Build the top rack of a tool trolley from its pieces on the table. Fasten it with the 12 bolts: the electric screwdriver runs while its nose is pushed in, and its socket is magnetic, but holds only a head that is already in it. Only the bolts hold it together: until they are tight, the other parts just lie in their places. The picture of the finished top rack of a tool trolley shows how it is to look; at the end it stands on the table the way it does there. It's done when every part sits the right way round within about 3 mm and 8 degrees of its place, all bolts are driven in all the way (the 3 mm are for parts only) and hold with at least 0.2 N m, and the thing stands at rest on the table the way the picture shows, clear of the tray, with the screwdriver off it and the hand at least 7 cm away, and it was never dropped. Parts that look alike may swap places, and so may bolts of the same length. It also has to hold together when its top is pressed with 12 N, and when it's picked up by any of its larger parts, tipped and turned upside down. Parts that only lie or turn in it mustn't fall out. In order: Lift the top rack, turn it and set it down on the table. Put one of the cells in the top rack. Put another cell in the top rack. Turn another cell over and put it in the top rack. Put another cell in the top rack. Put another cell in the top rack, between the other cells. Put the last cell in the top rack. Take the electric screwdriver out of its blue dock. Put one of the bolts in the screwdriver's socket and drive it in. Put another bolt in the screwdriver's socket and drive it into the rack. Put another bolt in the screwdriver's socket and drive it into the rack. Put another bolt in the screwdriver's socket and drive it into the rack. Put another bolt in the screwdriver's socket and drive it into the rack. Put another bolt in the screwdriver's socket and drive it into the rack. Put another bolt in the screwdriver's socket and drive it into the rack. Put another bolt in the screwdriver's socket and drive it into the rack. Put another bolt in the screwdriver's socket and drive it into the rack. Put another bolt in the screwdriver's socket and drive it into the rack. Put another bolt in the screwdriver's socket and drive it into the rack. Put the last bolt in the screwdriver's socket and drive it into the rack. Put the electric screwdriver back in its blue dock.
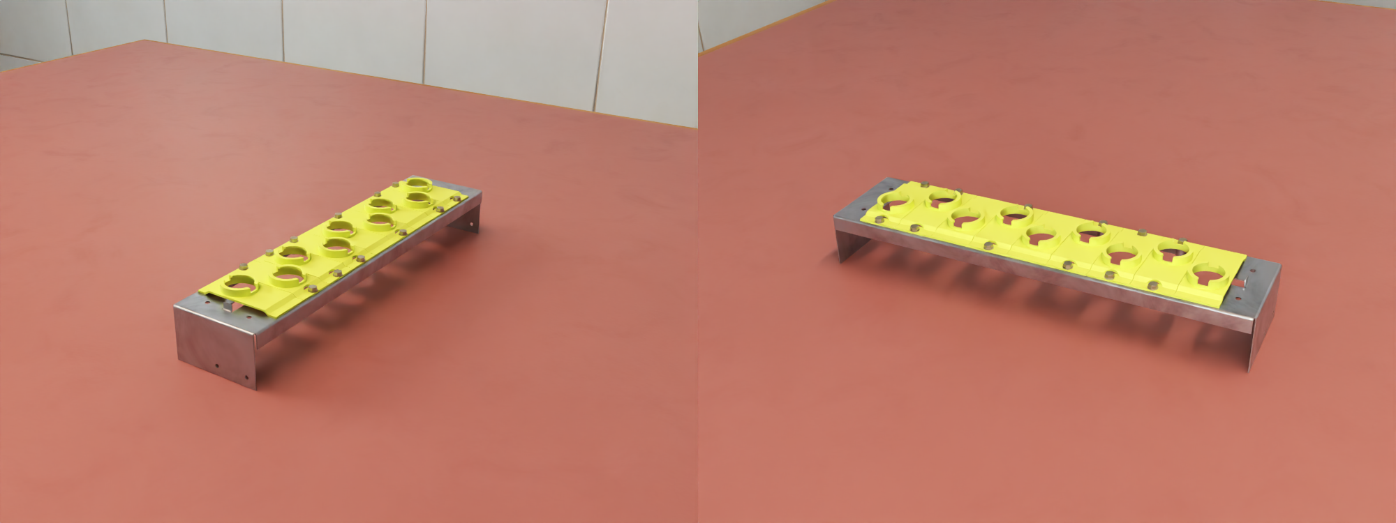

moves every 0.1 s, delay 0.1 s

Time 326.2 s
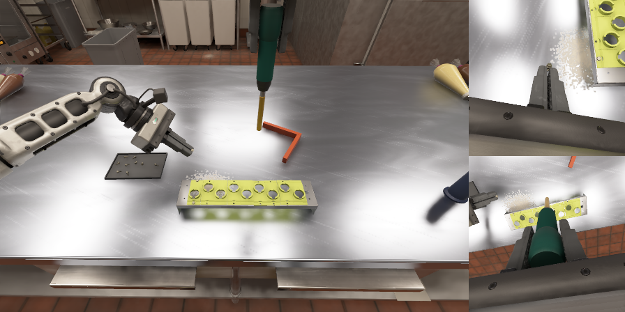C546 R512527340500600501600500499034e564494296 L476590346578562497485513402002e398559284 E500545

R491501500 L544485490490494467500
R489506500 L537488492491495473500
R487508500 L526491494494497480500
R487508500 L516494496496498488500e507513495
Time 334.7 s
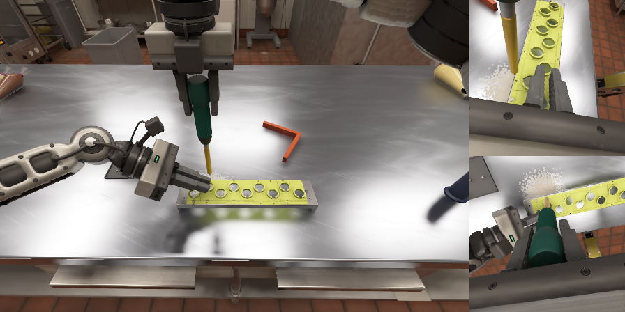C545 R485550327500600501600500499034e552506303 L485588315584554500499500400008e384556268 E500545

R500501500 L504509495
L504508499
L502506500
L500504500
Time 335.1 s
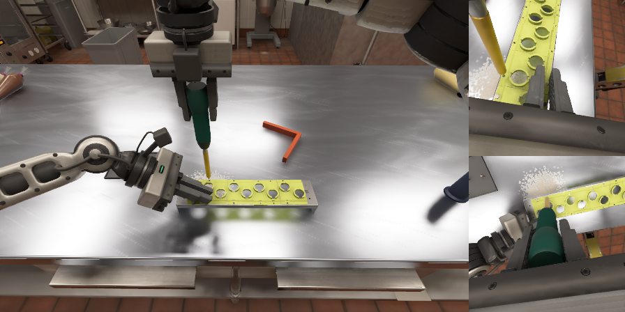C545 R484551327500600501600500499034e552506303 L487592313582557500499500400008e385557269 E500545

hold
hold
hold
hold
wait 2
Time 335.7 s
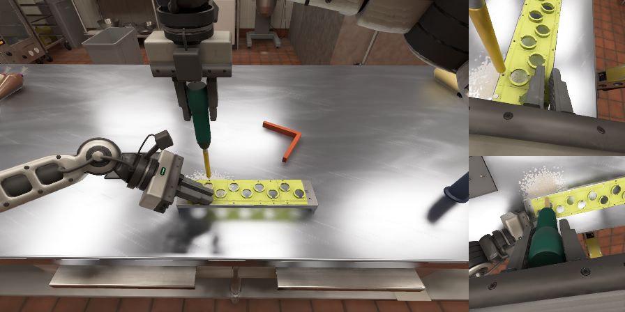C545 R485551327500600501600500499034e552506303 L487593313582557499499500400008e385558269 E500545

hold
hold
hold
hold
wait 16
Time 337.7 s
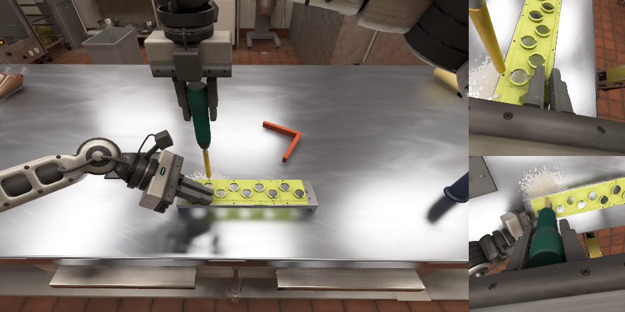C545 R485551327500600501600500499034e552506303 L487593313582557499499500400008e385558269 E500545

hold
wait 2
R500500500 L500501500
R500502500 L500503500
R501503500 L500503500
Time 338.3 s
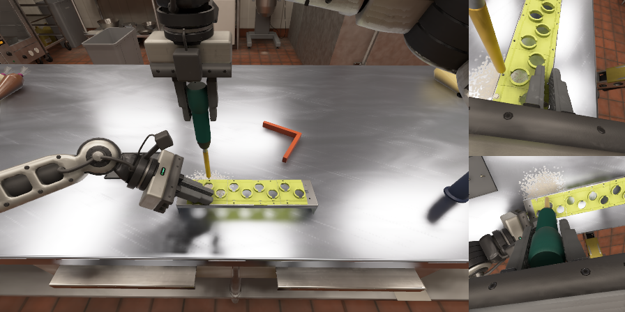C545 R484552327500600501600500499034e552507303 L487593313582557500499500400008e385558269 E500545

R501503500 L500504499
R500503500
R499502500
R500502500
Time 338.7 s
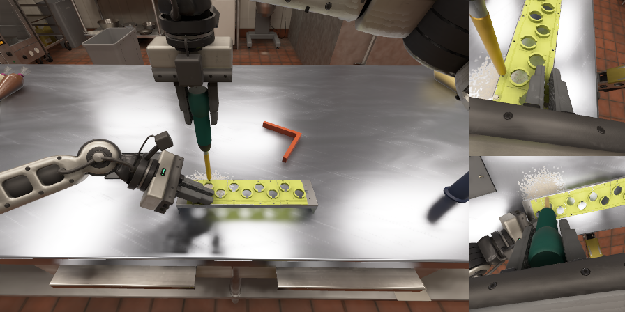C545 R485553327500600501600500499034e552507303 L487593313582557500499501400008e385558269 E500545

R500502500
hold
hold
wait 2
Re500505501 Le502505499
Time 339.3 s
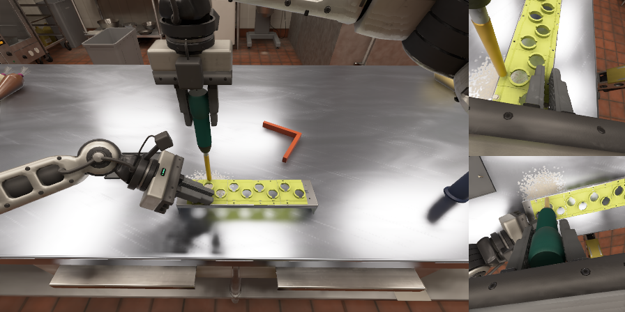C545 R485554327500600501600500499034e552508303 L487593313582557500499501400008e385558269 E500545

hold
hold
hold
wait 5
R500501500
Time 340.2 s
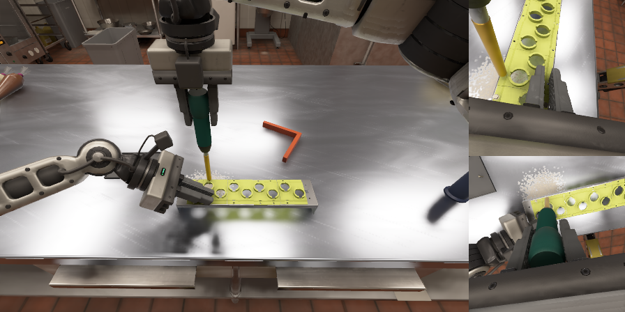C545 R485554327500600501600500499034e552509304 L487593313582557500499501400008e385559268 E500545

R500504500
R500505500
R500506500
hold
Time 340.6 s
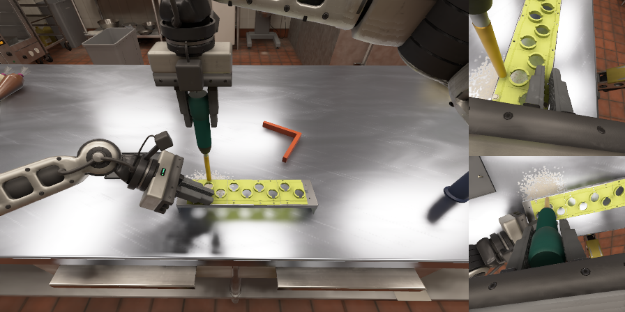C545 R485555327500600501600500499034e553510304 L487593313582557500499501400008e385559268 E500545

hold
hold
R500504501
hold
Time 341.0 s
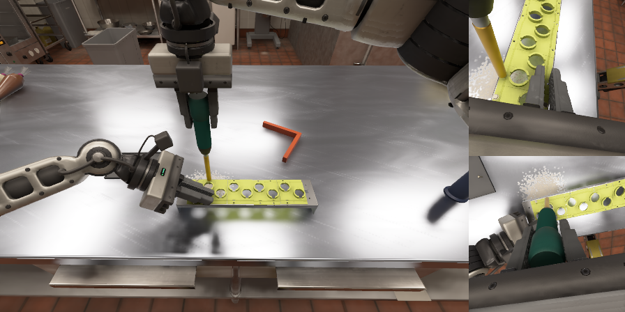C545 R485555327500600501600500499034e553510304 L487593313582557500499501400008e385559268 E500545

R500505500
hold
hold
hold
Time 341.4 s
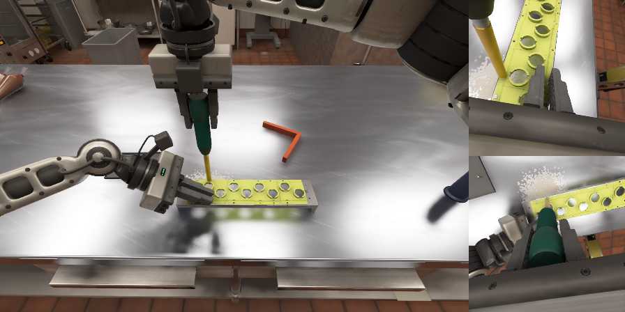C545 R485555327500600501600500499034e553510304 L487593313582557500499501400008e385559268 E500545

hold
R500505501
hold
hold
